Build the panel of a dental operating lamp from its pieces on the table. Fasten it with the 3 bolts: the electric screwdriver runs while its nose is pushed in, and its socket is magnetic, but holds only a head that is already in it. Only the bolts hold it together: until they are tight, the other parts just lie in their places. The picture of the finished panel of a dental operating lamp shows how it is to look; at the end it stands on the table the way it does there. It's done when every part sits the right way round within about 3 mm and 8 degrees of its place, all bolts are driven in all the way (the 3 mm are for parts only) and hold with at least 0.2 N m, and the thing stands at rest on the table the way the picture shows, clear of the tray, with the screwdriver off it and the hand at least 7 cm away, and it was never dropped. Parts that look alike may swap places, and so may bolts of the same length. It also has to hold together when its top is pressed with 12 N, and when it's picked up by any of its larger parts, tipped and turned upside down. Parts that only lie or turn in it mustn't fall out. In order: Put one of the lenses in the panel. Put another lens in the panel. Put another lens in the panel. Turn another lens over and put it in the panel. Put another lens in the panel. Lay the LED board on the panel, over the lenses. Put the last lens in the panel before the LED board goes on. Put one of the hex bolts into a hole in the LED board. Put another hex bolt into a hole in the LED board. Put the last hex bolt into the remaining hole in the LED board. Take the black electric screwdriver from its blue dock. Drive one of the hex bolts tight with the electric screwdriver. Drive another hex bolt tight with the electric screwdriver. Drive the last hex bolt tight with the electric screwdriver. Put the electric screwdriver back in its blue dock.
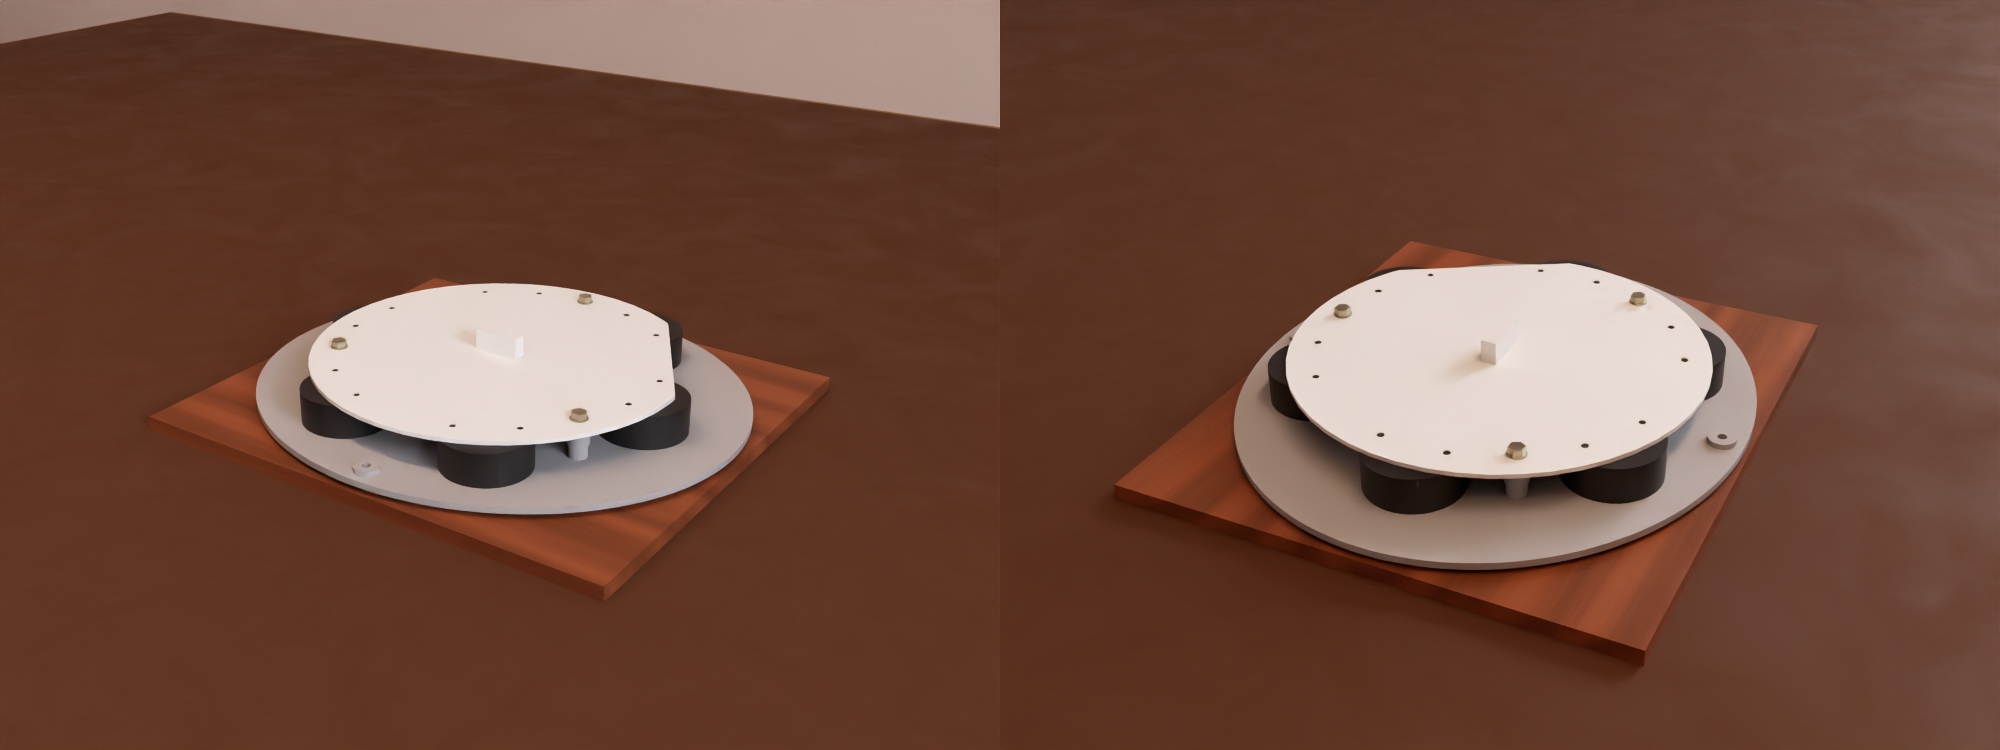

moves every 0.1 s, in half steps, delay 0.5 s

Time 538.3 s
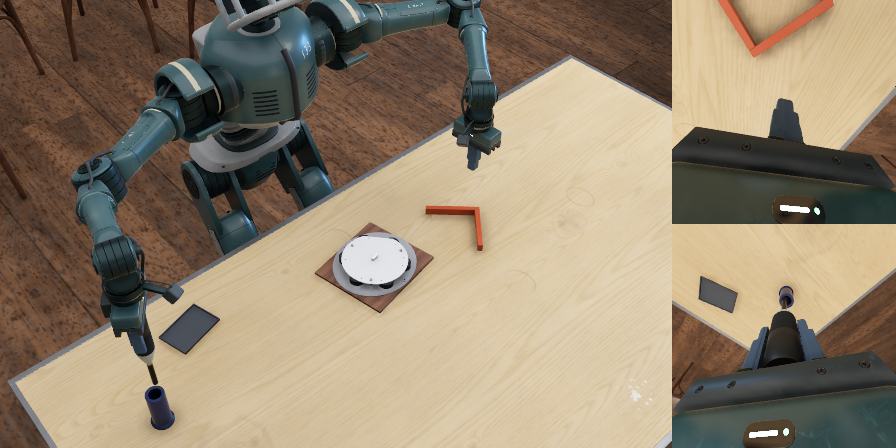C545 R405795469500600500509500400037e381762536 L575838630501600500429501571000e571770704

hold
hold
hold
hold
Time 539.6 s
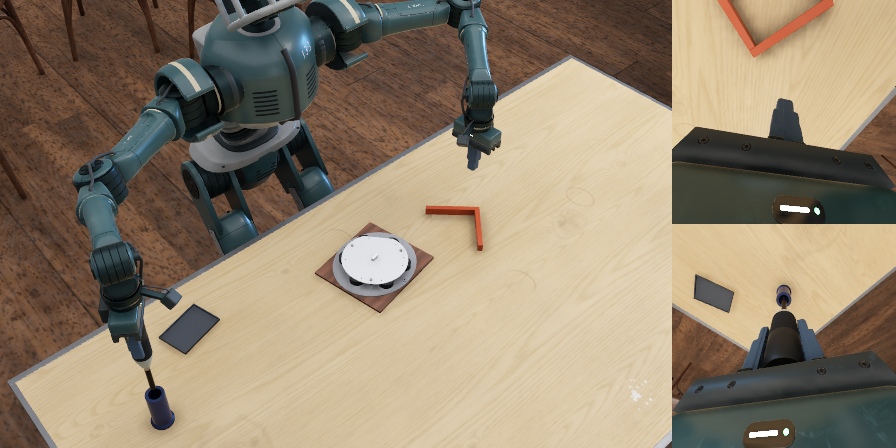C545 R404798468499600500509500400037e381763536 L575838630501600500429501571000e571770704

R500552500
R500548500
R500544502
R500534502
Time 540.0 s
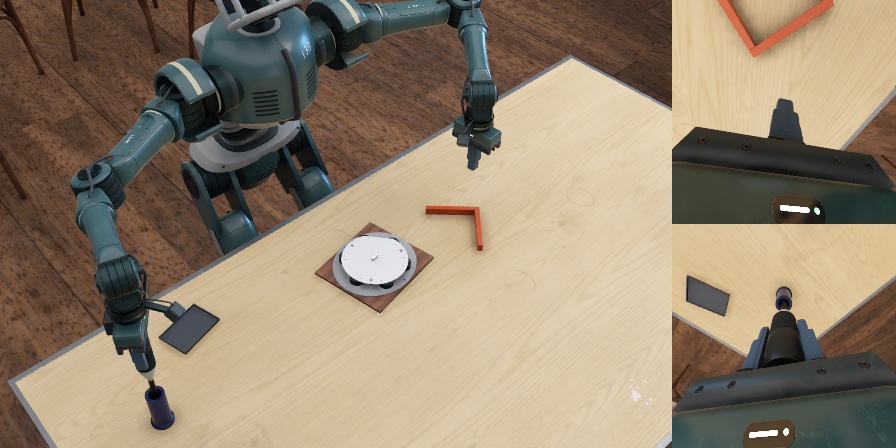C545 R404807468499600500509500400037e379766537 L575838630501600500429501571000e571770704

R498522502
R500514500
R500508500
R502504500
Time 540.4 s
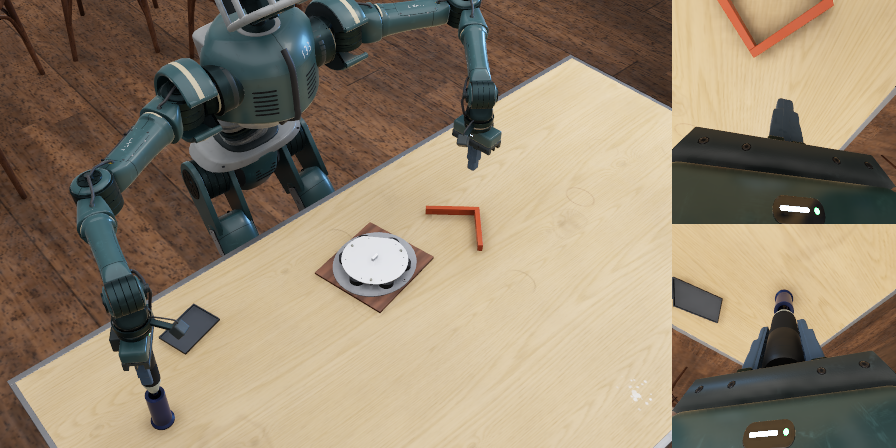C545 R404817468499600500509500400037e377770537 L575838630501600500429501571000e571770704

R502504500
hold
hold
hold
